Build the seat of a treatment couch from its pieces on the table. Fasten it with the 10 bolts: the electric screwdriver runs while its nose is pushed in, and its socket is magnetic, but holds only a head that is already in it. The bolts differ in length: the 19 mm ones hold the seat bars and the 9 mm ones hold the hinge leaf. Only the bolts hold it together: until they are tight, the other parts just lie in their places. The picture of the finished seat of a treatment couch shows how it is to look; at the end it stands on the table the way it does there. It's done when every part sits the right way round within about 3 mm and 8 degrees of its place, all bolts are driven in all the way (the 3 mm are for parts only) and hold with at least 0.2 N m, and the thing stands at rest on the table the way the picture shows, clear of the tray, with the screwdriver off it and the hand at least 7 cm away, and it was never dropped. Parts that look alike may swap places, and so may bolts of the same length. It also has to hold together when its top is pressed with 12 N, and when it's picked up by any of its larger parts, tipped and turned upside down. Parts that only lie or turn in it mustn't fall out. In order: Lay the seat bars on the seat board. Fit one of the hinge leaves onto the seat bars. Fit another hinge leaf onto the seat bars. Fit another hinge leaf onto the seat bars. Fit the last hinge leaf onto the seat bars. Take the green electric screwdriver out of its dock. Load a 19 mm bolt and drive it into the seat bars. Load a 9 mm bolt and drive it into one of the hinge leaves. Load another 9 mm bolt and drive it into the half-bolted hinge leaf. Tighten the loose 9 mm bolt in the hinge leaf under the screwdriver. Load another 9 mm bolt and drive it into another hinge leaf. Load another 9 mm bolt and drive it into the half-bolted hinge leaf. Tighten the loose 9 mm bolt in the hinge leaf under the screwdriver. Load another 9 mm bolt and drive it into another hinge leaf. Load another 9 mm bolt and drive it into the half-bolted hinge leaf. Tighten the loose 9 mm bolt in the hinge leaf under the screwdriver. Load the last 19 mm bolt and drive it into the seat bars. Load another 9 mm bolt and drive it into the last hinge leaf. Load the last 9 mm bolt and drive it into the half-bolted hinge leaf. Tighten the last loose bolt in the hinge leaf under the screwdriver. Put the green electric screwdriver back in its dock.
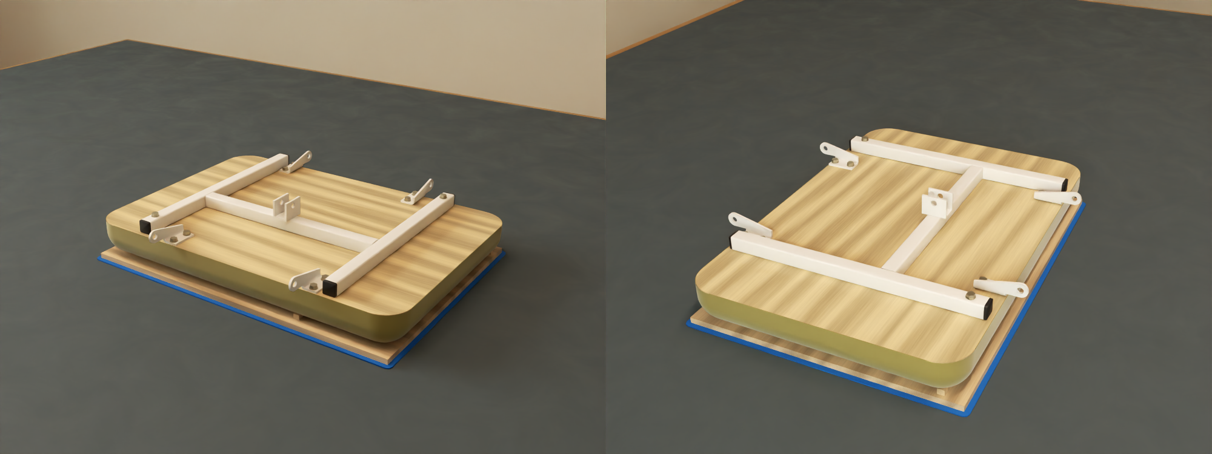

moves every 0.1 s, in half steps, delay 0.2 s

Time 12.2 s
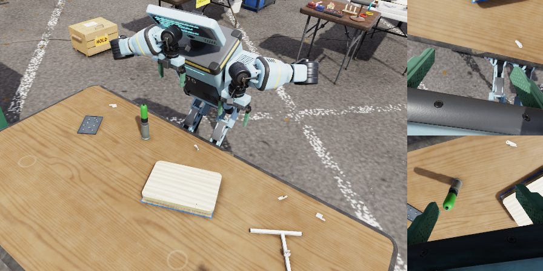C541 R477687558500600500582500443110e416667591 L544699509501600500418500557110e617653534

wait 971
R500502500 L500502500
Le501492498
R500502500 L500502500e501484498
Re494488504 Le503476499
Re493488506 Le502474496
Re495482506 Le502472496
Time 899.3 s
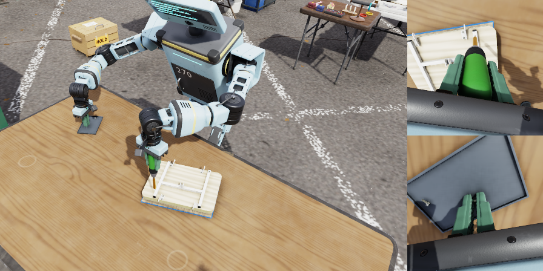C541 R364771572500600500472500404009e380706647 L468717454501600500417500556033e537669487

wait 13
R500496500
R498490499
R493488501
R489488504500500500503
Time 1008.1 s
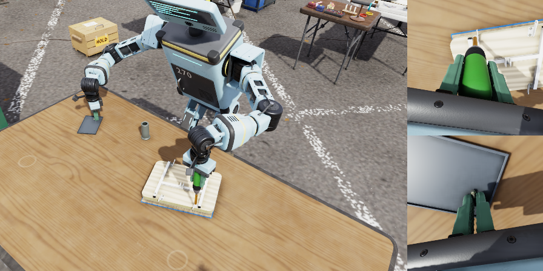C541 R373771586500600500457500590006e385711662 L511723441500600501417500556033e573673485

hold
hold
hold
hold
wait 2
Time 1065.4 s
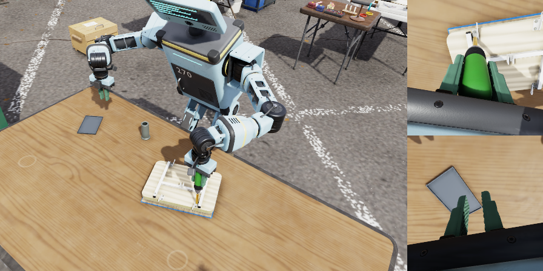C541 R390734581500600500594500465020e378696656 L512728446500600501417500556033e577675486

hold
hold
hold
L500498500
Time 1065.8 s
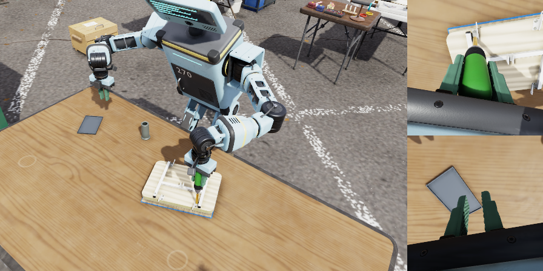C541 R390734581500600500594500465020e378696656 L512728446500600500417500557033e577675486

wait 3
L500500500
hold
L500500500
L500500500
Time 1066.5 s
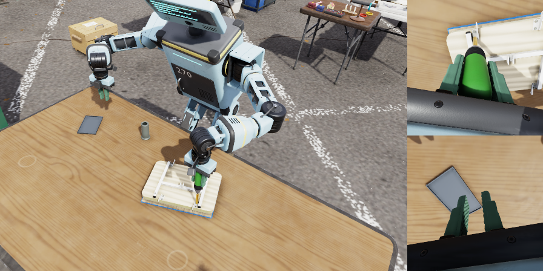C541 R390734581500600500594500465020e378696656 L512729446500600501417500556033e577675486

hold
hold
hold
hold
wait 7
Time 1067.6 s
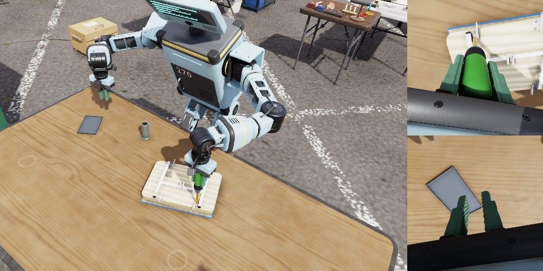C541 R390734582500600500594500465020e378696656 L512729446500600501417500556033e577675486

hold
hold
hold
hold
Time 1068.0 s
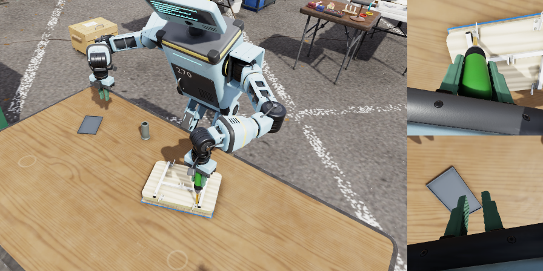C541 R390734582500600500594500465020e378696656 L512729446500600501417500556033e577675486

L498500499
hold
L499500497
hold
L497500497
